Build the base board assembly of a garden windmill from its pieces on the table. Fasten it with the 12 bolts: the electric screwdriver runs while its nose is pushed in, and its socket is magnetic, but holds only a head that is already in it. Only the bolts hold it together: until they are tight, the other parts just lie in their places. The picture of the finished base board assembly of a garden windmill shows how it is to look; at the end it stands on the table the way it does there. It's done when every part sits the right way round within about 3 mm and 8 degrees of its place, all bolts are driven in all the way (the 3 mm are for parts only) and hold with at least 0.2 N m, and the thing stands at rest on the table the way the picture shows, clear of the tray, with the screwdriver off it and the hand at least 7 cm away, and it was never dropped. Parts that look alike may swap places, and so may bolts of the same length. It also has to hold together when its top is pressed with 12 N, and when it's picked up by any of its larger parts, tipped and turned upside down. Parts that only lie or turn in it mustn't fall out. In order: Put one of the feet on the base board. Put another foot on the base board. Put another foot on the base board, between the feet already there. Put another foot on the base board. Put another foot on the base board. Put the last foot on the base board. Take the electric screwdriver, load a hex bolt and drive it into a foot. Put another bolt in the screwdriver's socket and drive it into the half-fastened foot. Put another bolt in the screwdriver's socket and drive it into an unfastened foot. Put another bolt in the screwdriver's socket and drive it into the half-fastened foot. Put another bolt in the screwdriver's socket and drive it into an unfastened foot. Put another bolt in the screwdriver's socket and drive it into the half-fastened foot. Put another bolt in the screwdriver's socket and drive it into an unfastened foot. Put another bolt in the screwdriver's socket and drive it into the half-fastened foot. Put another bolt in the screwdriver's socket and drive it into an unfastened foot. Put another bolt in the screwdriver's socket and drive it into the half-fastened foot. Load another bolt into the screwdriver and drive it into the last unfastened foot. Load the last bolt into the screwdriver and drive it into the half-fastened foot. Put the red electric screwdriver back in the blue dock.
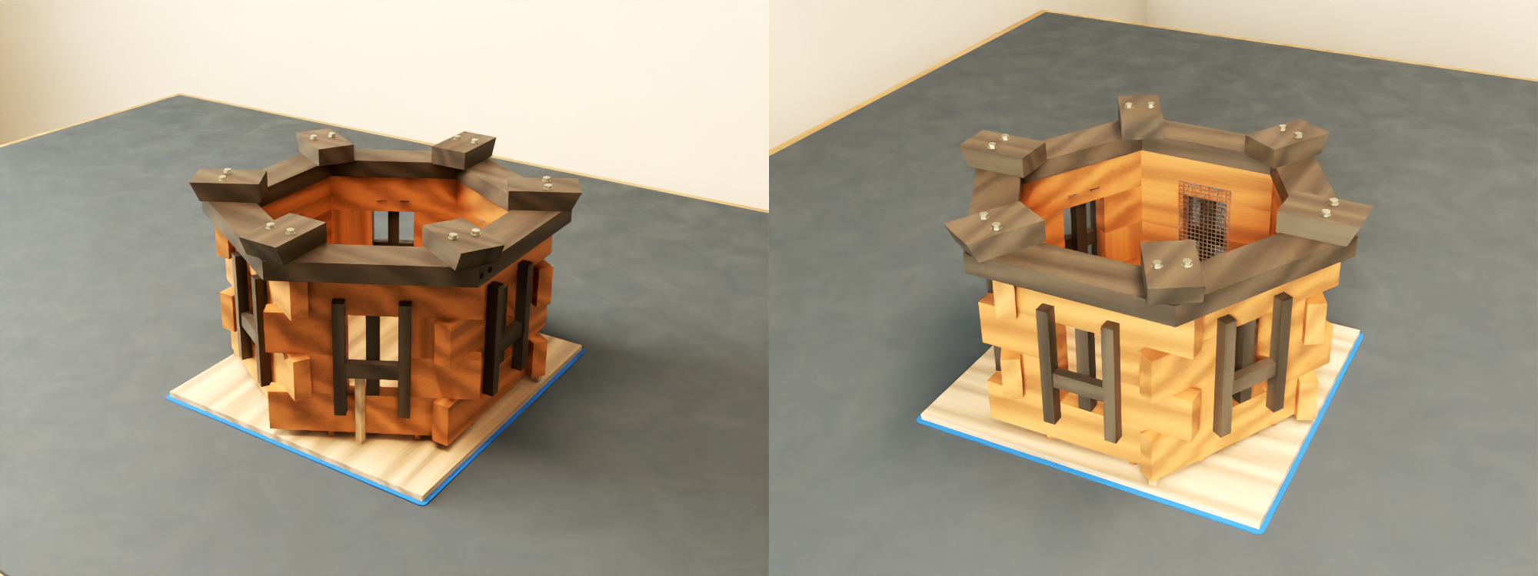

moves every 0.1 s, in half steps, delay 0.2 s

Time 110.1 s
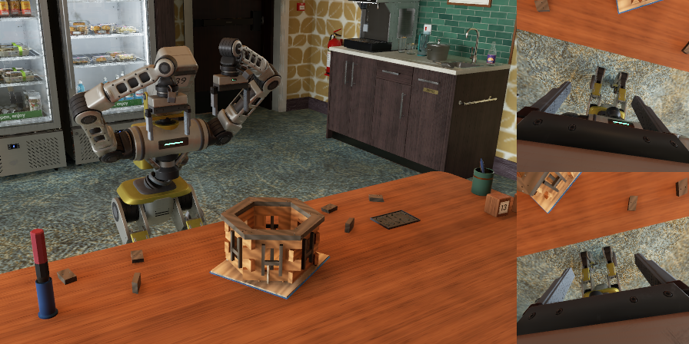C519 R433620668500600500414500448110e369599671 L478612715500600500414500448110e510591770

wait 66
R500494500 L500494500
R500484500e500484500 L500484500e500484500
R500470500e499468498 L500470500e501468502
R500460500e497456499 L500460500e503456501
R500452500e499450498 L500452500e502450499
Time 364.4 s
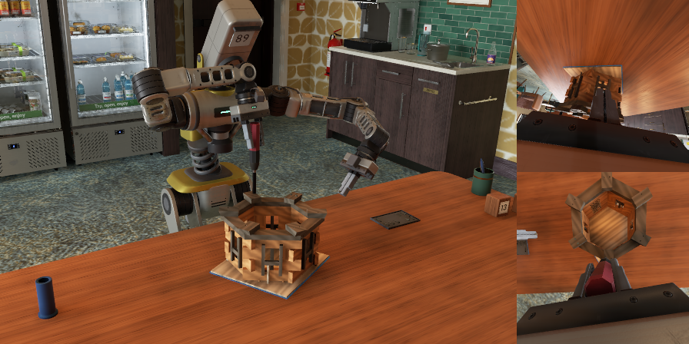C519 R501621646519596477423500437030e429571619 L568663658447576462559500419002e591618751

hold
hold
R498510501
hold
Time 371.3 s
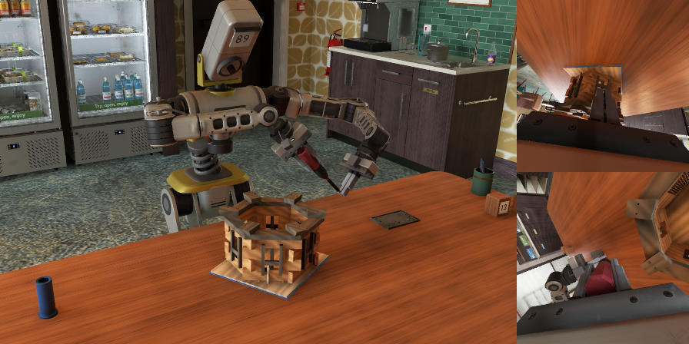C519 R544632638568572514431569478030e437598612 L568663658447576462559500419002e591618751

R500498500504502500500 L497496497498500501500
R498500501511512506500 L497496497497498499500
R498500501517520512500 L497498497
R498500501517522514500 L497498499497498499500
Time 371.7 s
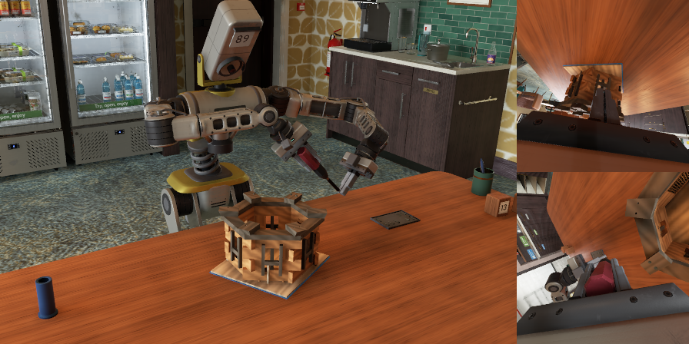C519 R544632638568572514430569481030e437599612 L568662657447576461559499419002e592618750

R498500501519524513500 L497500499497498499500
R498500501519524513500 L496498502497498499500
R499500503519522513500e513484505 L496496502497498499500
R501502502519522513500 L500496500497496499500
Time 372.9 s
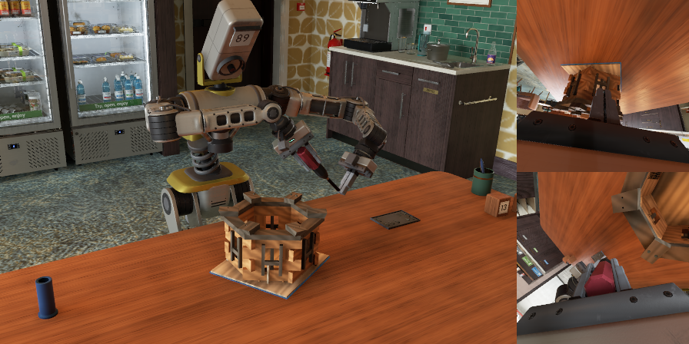C519 R544632638563576513423564497030e440596613 L567662657449576459560498420002e591617752

R503498503483476486500 L499498498501502502500
R502498504483476486500 L500498500501502502500
R501498502483476486500 L499498498501502502500
R501498502483476486500 L500500500503502501500
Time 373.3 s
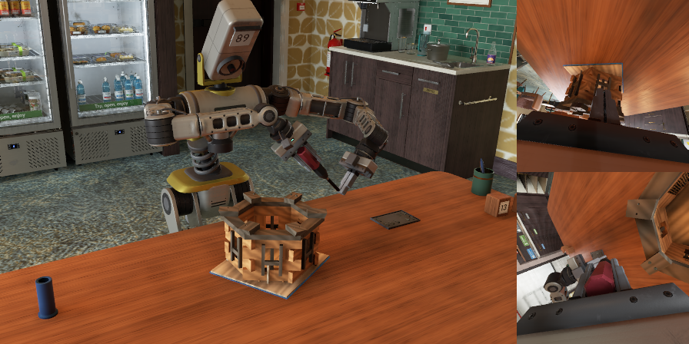C519 R544631638569571514433570475030e437598612 L567661657447576462558500419002e592618750

R501498502483476486500 L500500500503502501500
R501496502483478486500 L500500500502502504500
R501496502483478486500 L500500500502502504500
R501498502483476486500 L498500501503502501500
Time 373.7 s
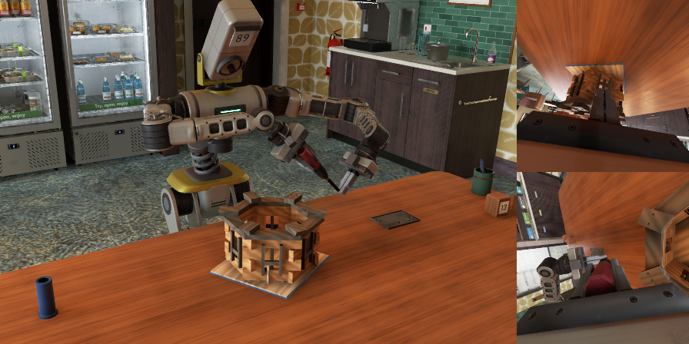C519 R544631638573566517447571454030e435601611 L567661657446576464557501418002e592618749

R501496502483476486500 L498500501503504501500
R499496503483478486500
R501498502483478486500 L500500500501502502500
R501496502483476486500 L500500500503502501500
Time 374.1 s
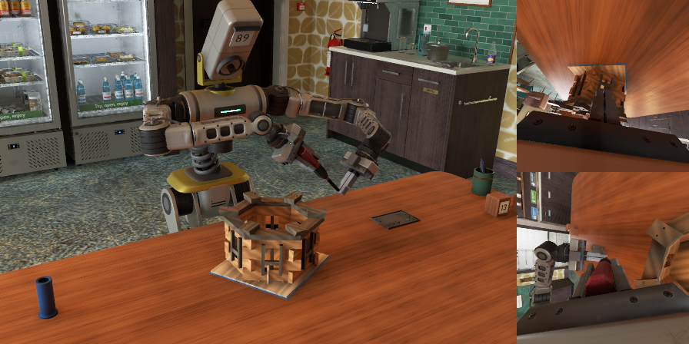C519 R545631638577561521464568436030e433604611 L567661657444576466555504417002e592618748

R501498502485480487500 L500500500503502501500
R499498503492490493500
hold
hold
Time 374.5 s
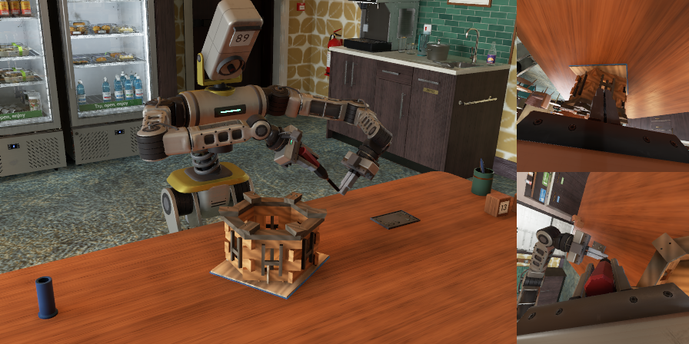C519 R545631638579556525480562424030e431608610 L567661657443576468554505416002e592618746

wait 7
R500498500500498500500
R501498502493490494500
R499498503485480487500
R499496503482476484500
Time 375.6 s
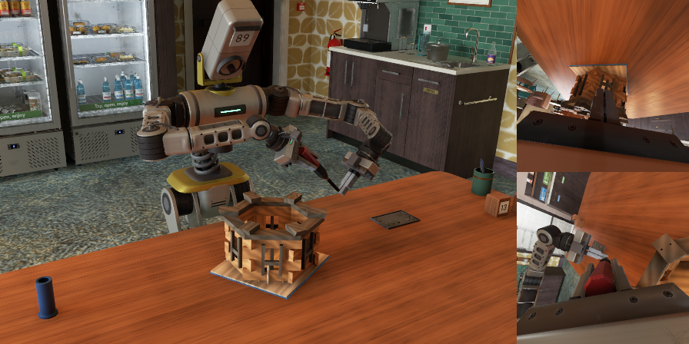C519 R545630639578557525481561423030e431608610 L567661657443576468554505416002e592618746

R499496503480474485500
R499498503480474485500
R499498503482474484500
R499498503486482489500
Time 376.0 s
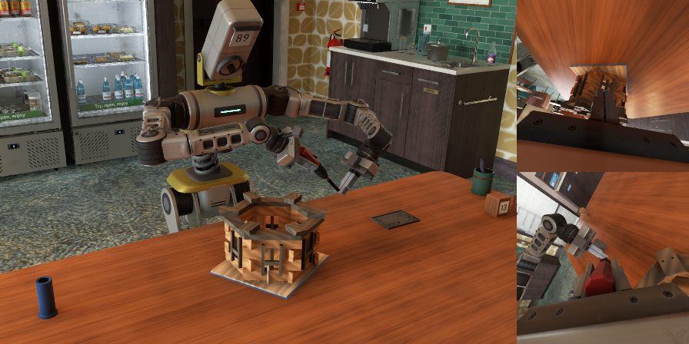C519 R545630639579553531500551414030e431612611 L567661657443576468554505416001e592618746

hold
hold
hold
hold
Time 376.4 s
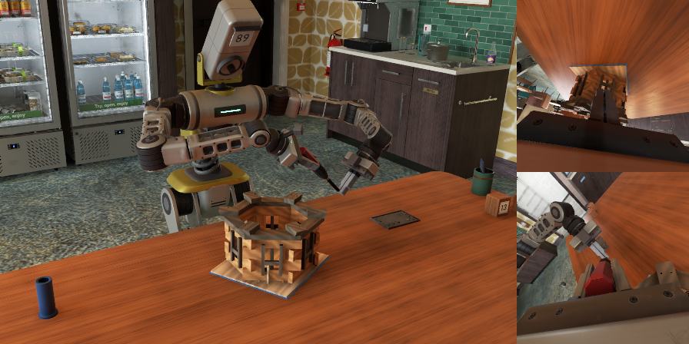C519 R545630639579550536515541410030e431615611 L567661657443576468554505416002e592618746

L500500500
L505506502
R500498500503502503500 L509508505
R499498498512512508500e497482499 L507508506
R497496497518520511500 Le499504503
R498500496519522513500
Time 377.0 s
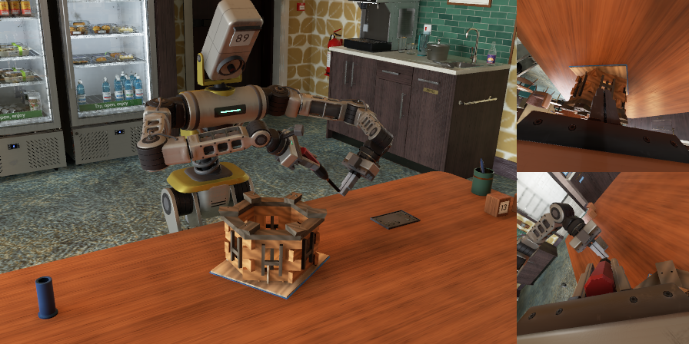C519 R545630639579551535512543411030e431615611 L568663658443575468554505416002e592619747

R499502498520524515500
R500496500519524513500
R499498498519524513500
R499500498519524513500e504474500
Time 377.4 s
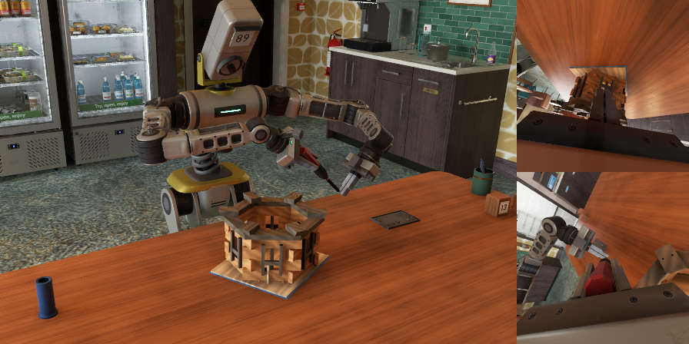C519 R545631639579554529491556418030e431610611 L568663658443576468554505416002e592619747

R499500498519524513500
R498500501519522513500
R499500498519522513500
R499500498520524515500
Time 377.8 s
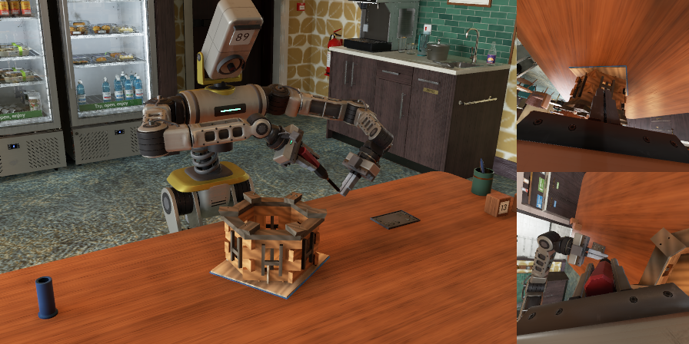C519 R545631638578559523471565430030e432605611 L568663658443576468554505416002e591619747

R499498498520524515500
R497500499519524513500
R497500499519524513500
R497500499519524513500
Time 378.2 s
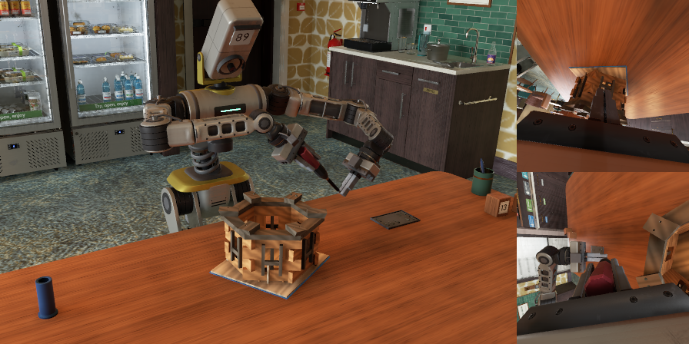C519 R545631638574564518452570448030e434602611 L568663658443576468554505416002e591619747

R499500498519524513500
R499500498519522513500
R498498501517520512500
R498498501510512507500
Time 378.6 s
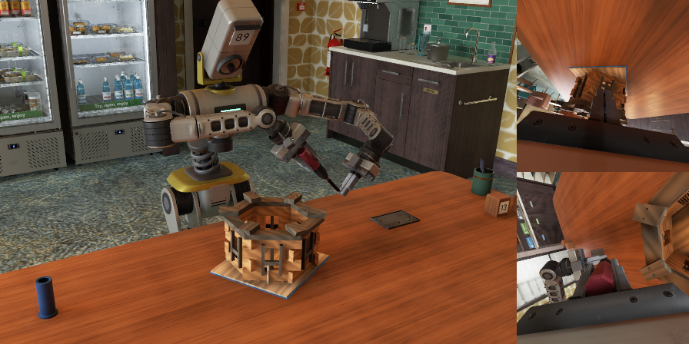C519 R544632638570570515437571468030e436599611 L568663658443576468554505416002e591619747

hold
hold
hold
hold
hold
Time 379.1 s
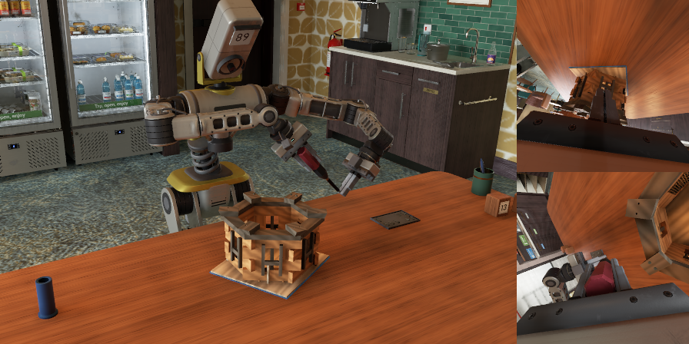C519 R544632638568572514431569477030e437598612 L568663658443576468554505416002e591619747

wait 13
L500498500
L497496499
L497496497
R500498500502502499500 L497496497
R500498500509508505500 L498496496
R498500501516518510500 L498496496497498499500
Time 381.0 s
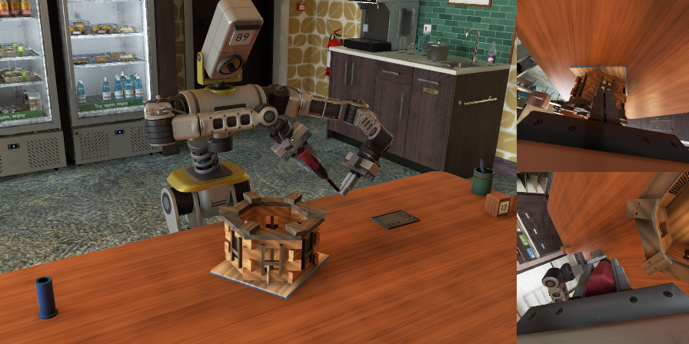C519 R544632638568572514432569477030e437598612 L568662657443576468554505416002e592619747

R498500501518522511500e509484505 L497498497
R497500503519522513500 L496500500497498499500
R499500503519522513500 L496498502497498499500
R499500503521522512500 L497496503497498499500
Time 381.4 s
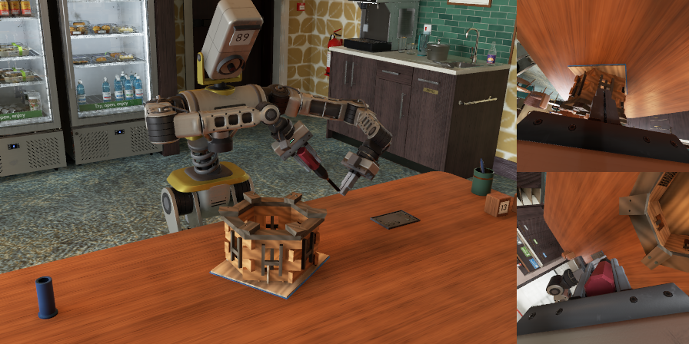C519 R544632638565575513425566492030e438596612 L567662657444576467555504416002e592619747

R499500503521522512500 L498496501497498499500
R499500503517522512500 L501496497497498499500
R501500502505506502500
R503502501491486491500 L499500498501500502500
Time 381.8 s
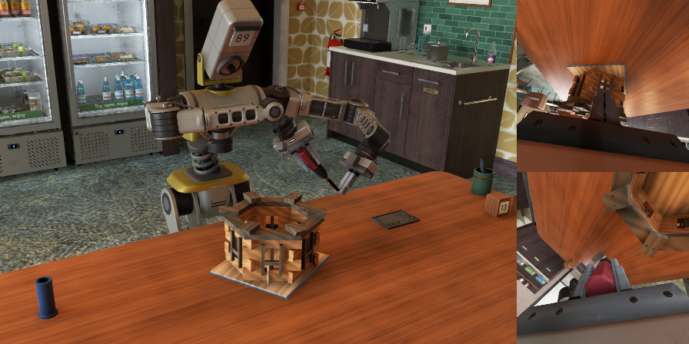C519 R543632638559580514419557515030e441594613 L567661657445576465556502417002e592619749

R503500501483478486500 L497500497503502503500
R503498501483476486500
R503498503482476484500 L497498499501504502500
R502500504482476484500 L497498499501504502500
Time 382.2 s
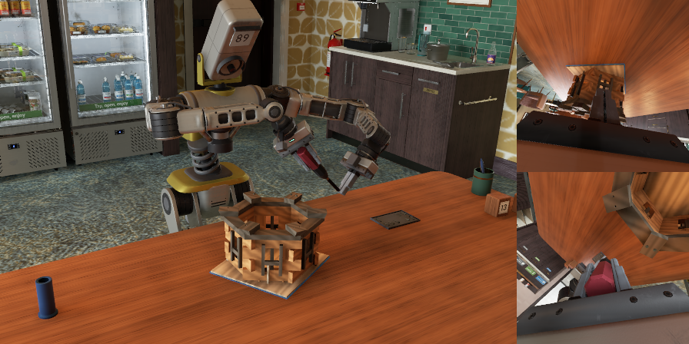C519 R543632638561579513420560509030e440594613 L567662657445576465556503417002e592619748

R502498504482476484500
R503498503482476484500 L497498499502502504500
R503498503483476486500 L497498499502504504500
R503498501483476486500
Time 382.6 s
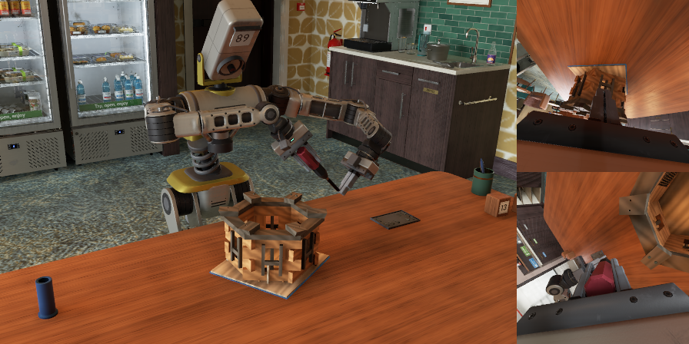C519 R544631638566574513428568486030e438597612 L567662657444576467555504416002e592619747

R502498504482476484500 L497498499501502502500
R502498504482476484500 L498500501503502503500
R501498502483476486500 L500500500503504503500
R501498502483476486500
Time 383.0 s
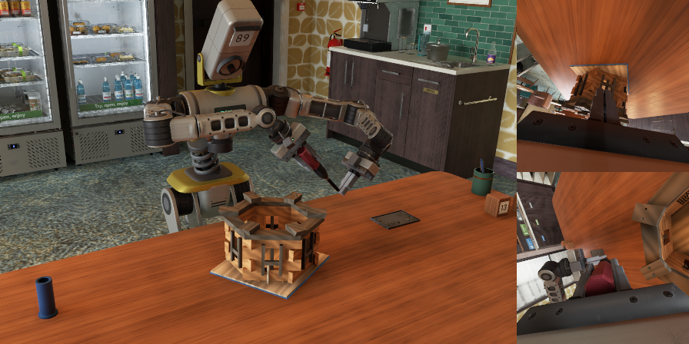C519 R544631638571569515439571464030e435599611 L567661657442575469553506415002e592619746

R501498502483476486500 L500498500501502502500
R502496504483476486500 L500498500503502501500
R502496504483476486500 L500498500503502501500
R502498504483476486500 L498500501501502502500
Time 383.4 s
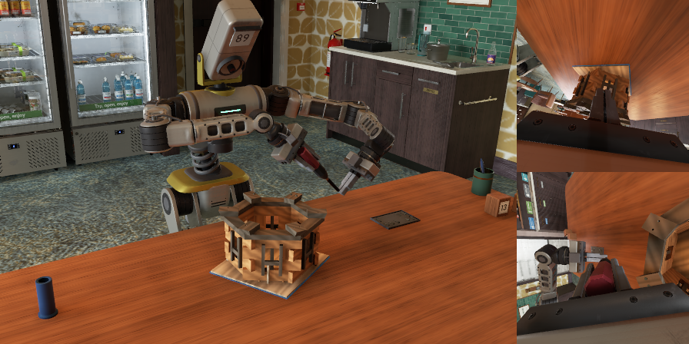C519 R544631638575563519455570444030e433603611 L567661657440575472551509414002e592620744

R499498503483476486500 L498500501501504502500
R499498503483478486500
R501498502489486490500 L501500497501502502500
L500500500
